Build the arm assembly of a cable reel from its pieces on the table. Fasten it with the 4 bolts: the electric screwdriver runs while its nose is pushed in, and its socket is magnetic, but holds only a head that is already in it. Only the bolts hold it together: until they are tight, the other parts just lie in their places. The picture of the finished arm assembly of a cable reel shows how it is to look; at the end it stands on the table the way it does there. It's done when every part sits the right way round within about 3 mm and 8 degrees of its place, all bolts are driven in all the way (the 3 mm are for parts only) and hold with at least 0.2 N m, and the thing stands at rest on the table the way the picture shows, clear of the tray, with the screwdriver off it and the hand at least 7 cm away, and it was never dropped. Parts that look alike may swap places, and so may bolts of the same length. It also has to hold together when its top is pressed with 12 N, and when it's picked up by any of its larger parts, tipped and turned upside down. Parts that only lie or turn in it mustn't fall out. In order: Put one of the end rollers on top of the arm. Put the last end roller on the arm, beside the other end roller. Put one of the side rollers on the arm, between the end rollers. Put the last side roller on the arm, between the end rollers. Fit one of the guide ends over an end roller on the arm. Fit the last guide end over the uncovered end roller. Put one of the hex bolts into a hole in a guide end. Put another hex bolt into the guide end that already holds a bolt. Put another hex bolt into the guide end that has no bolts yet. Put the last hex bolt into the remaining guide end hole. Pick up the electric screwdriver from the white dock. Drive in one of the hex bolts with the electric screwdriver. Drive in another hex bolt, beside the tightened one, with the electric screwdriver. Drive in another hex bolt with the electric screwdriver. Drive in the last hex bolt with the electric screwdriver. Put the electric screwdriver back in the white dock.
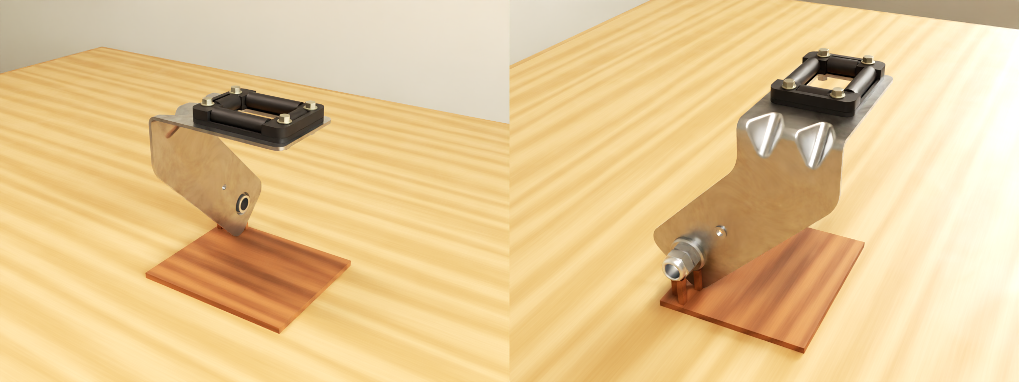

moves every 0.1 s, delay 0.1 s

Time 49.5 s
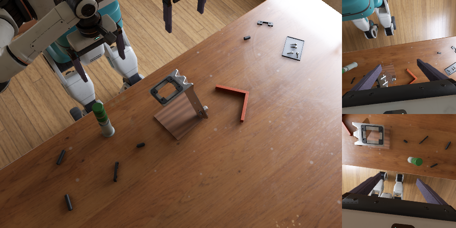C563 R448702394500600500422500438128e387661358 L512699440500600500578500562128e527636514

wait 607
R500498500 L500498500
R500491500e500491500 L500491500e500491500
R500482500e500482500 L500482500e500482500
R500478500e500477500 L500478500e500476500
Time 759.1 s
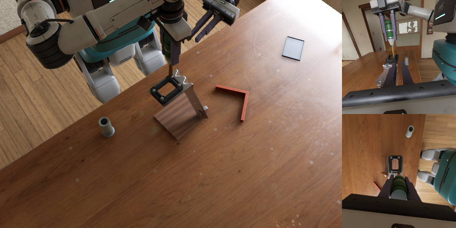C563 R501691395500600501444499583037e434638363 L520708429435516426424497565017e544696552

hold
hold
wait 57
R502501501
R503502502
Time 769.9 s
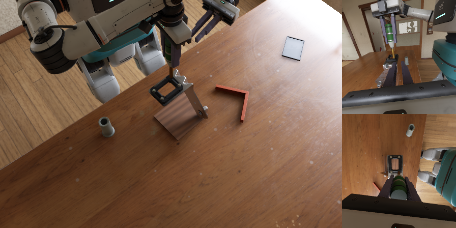C563 R501694396500600500444500583037e435641362 L520708429435516426424497565017e544696552

hold
R500505500
R500505500
hold
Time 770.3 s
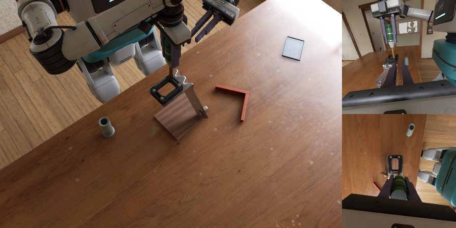C563 R501694396500600500444500583037e435641362 L520708429435516426424497565017e544696552

hold
R500505499
R500505500
hold
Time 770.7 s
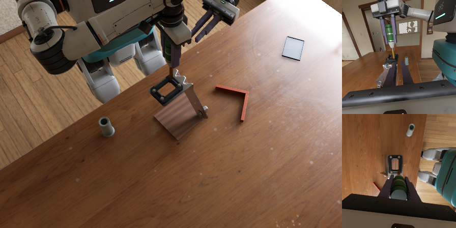C563 R501695396500600500444500583037e435641362 L520708429435516426424497565017e544696552

R499505500
hold
R499505499
R500505499
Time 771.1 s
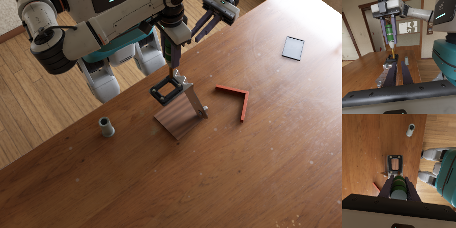C563 R501695396500600500444500583037e435642362 L520708429435516426424497565017e544696552

R500506500
hold
hold
hold
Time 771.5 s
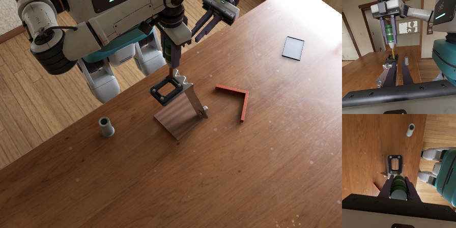C563 R501695396500600500444500583037e435642362 L520708429435516426424497565017e544696552

hold
R500506500
hold
hold
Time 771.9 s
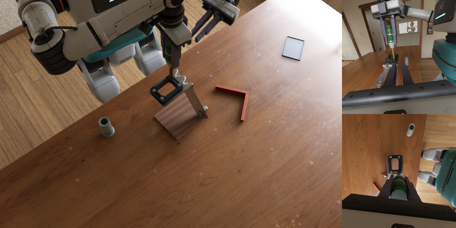C563 R501695396500600500444500583037e435642362 L520708429435516426424497565017e544696552

R500506500
hold
R500506500
hold
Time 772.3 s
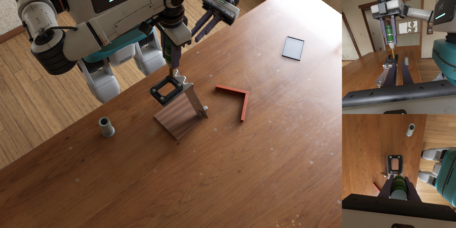C563 R501696396500600500444500583037e436642362 L520708429435516426424497565017e544696552

R499506500
R499506500
hold
hold
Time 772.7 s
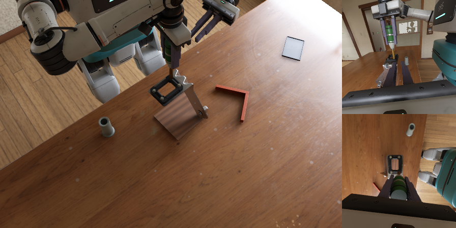C563 R501696396500600500444500583037e435642362 L520708429435516426424497565017e544696552

hold
hold
hold
hold
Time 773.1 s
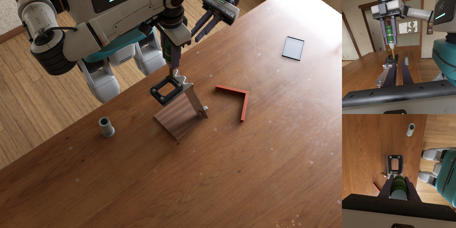C563 R501696396500600500444500583037e435642362 L520708429435516426424497565017e544696552

hold
Re505521496
hold
hold
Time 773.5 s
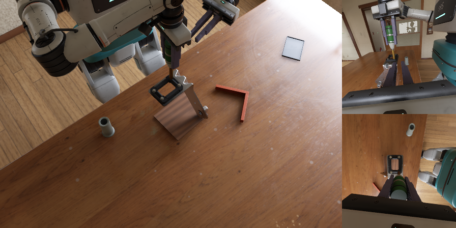C563 R501696396500600500444500583037e436645361 L520708429435516426424497565017e544696552

hold
R500505500
hold
hold
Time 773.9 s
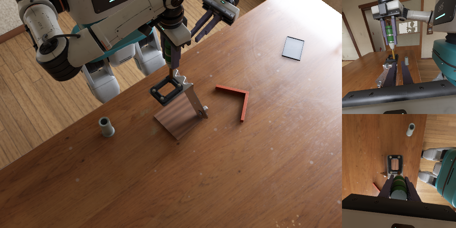C563 R501696396500600500444500583037e437647361 L520708429435516426424497565017e544696552

hold
hold
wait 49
R500503500
R500500500e499496500
